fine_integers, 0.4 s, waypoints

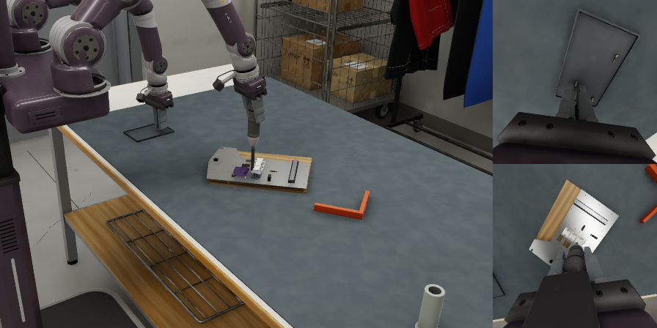R 553 -220 197, 25 -2 -97, -5 -100 1, 36. L 483 224 25, 5 1 -100, -19 98 0, 9. Base. Camera -430 -1482 845, 54 71 -45, 80 -59 2
55312,-22008,19690,30985,-789,3951,3598,48277,22362,2506,-2964,30792,107,930,0,0,0

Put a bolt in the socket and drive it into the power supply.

55293,-22047,19235,30956,-780,4021,2613,48193,22375,1434,-2884,30806,110,965,2,-9,-1
